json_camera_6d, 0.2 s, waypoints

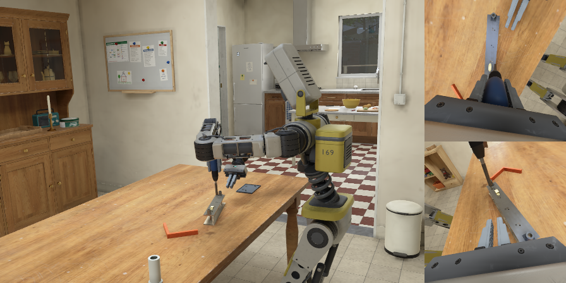R 87 219 2023, -34 70 -63, -89 -1 46, 10. L 11 126 1864, 8 95 29, 94 2 -34, 36. Base. Camera 1481, -4 -98 -19
{"right": {"position": [0.087, 0.219, 2.023], "rotation": [-0.319, -0.712, -0.625, -0.887, -0.009, 0.463], "gripper": 0.010}, "left": {"position": [0.011, 0.126, 1.864], "rotation": [0.334, -0.302, 0.893, 0.939, 0.022, -0.344], "gripper": 0.036}, "base": [0.000, 0.000, 0.000]}

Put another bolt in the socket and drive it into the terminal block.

{"right": {"position": [0.106, 0.216, 2.076], "rotation": [-0.440, -0.556, -0.706, -0.855, 0.019, 0.518], "gripper": 0.010}, "left": {"position": [-0.005, 0.148, 1.853], "rotation": [0.340, -0.223, 0.914, 0.939, 0.028, -0.343], "gripper": 0.027}, "base": [0.000, 0.000, 0.000]}
